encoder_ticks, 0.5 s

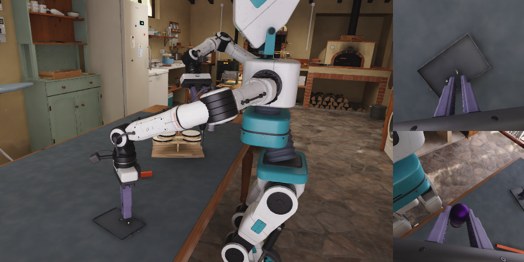R joints 120 11 -110 99 -25 56 110, 291 115 1044, -41 46 -79, 74 67 0, 35. L joints 87 76 -109 81 93 -67 -133, 420 536 788, 0 0 -100, 68 -74 0, 13. Torso joints 348. Base. Camera -5 1240 1311, 27 -92 -29, -96 -29 4
3417,2179,798,3173,1764,2683,3300,35,3034,2916,804,2973,3104,1282,537,13,348,0,0,2048

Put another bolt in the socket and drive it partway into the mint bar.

3417,2179,799,3173,1765,2684,3299,25,3022,2899,804,2943,3115,1291,545,9,348,0,0,2048
